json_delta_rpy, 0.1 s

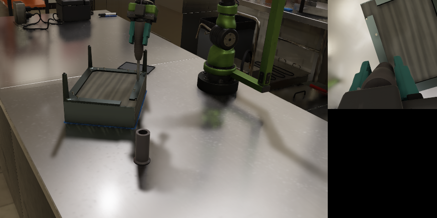R 376 -8 236, 31 31 -90, 71 -71 0, 37. Camera 977 1098 604, -49 -75 -44, -85 52 5

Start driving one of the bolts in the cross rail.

{"arm": {"position": {"x": -0.4, "y": -0.8, "z": -0.5}, "grip": 0.29}}
